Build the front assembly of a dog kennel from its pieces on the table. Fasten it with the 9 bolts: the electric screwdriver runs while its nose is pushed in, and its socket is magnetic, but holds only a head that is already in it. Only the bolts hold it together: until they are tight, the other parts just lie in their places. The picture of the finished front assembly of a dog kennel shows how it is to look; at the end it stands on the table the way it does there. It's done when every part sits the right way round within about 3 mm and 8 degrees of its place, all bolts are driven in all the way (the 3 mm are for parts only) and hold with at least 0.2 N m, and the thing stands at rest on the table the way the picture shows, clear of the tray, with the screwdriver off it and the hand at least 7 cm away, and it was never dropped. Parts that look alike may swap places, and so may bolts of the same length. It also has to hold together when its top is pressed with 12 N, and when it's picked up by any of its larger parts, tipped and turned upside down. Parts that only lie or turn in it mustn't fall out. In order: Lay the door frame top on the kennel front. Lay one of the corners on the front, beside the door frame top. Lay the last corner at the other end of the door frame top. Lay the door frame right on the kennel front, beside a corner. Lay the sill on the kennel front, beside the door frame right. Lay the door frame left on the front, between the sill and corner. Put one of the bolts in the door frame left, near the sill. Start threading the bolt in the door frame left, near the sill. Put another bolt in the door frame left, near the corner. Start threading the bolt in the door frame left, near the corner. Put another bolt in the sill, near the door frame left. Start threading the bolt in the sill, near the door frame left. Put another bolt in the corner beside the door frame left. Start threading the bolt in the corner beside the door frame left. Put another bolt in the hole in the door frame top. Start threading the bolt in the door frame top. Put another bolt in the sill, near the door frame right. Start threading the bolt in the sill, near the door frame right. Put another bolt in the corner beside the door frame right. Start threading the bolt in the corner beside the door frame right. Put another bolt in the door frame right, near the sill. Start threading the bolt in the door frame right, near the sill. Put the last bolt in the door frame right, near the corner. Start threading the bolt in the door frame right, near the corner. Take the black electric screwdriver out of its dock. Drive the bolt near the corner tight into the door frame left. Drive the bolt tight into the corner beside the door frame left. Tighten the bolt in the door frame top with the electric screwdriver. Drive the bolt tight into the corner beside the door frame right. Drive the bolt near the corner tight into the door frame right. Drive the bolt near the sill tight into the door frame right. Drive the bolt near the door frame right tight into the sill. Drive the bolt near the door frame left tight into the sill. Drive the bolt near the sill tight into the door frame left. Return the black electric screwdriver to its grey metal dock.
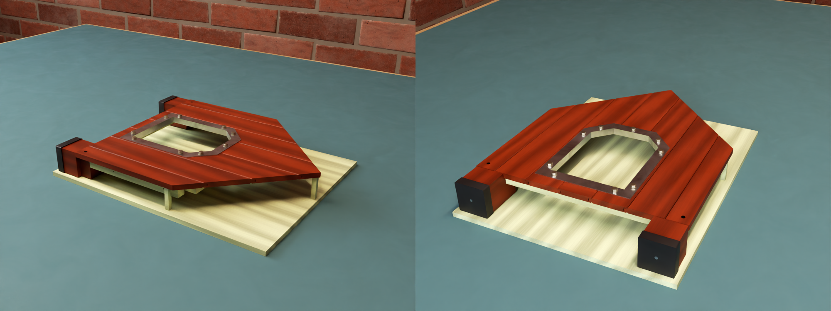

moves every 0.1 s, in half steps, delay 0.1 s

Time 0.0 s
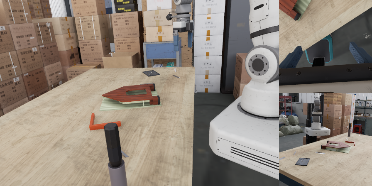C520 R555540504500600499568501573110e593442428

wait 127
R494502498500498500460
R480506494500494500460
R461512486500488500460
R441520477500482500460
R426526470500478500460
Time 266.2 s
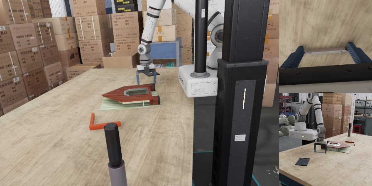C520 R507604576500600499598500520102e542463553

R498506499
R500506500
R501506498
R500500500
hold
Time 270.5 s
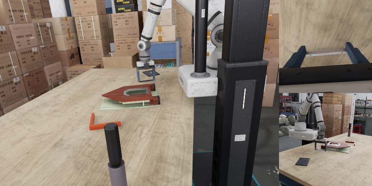C520 R507597575500600499598500519092e546458550

R480456455
R473472436501504498500
R469484421500506500500
R468492411
R470498405500504500500
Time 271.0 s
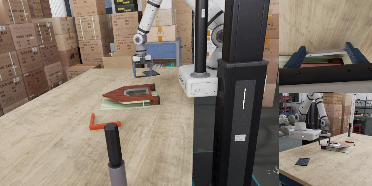C520 R501587562500600500599500516092e548451539

R475500401500506500500
R481500400499506502500
R485500398499506502500
R487502395
R491502395498504499500
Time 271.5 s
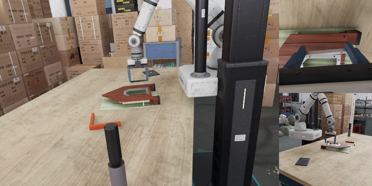C520 R495587533500600500599500511092e544450521

R496498398498506499500
R501498409497506501500
R502502422499504502500
R504504440
R505506457498502499500
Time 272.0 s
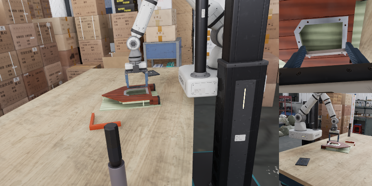C520 R494587511500600500600500507092e543450511

R504504476
hold
hold
hold
hold
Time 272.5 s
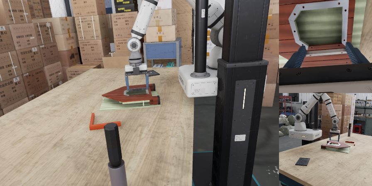C520 R495588505500600499600500506092e543450507

hold
hold
hold
hold
R500500500
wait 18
R499508502
R498518503
R498526503
R499528502
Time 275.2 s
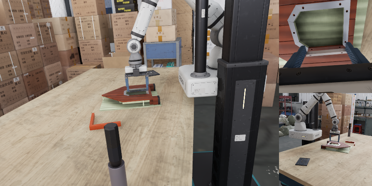C520 R494591505500600499600500506092e541452508

R499522502
R499514502501500503500
hold
R501500498500500500500
hold
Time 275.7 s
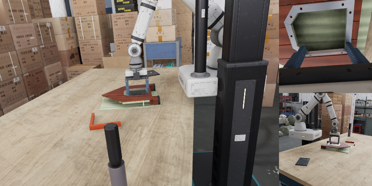C520 R494594505499600499600501506092e539454508

hold
R500500500
hold
hold
hold
hold
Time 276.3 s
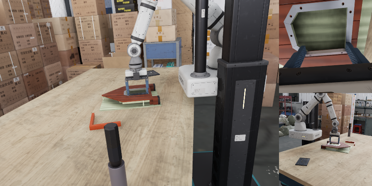C520 R494595505500600499600500506092e538454508

R502500501
hold
hold
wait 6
R501500498
hold
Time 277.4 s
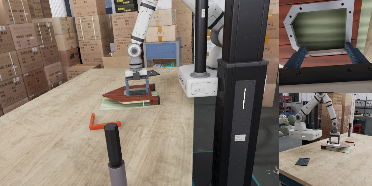C520 R494595505500600499600500506092e538454508

hold
hold
hold
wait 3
R498500499
hold
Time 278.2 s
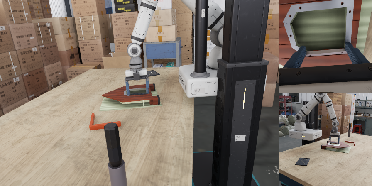C520 R494595505500600499600500506092e538454507

hold
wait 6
R500500500500500500504
hold
hold
hold
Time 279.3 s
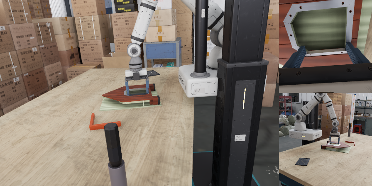C520 R494595505500600499600500506096e538454507

R500494500
R500484500
R500474500
R500470500
R500476500
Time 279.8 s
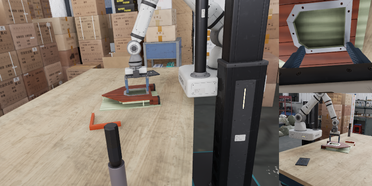C520 R494590505500600499600500506096e541452508

R500488500
hold
hold
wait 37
R500498500
R498494503500502500500
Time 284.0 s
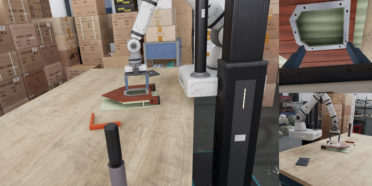C520 R494589505500600499600500506096e542451508

R493484510500504500460
R489480524500506500460
R482478541500512500460
R474482560500518500500
R467486577500524500460
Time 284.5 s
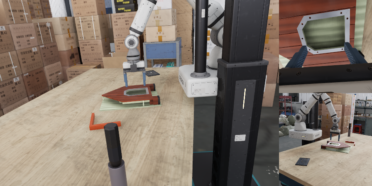C520 R491584511500600499600500499082e544450510

R467492591500528500460
R473496600500528500460
R480498605500528500460
R483498607502528501461
R488498608502528501500
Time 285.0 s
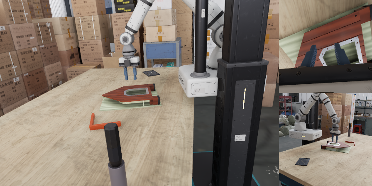C520 R484583539499600499596500471032e542453526

R492500605501528498500
R494502605501528498500
R498502603502528501500
R505502603502528501500
R510498603500526500500
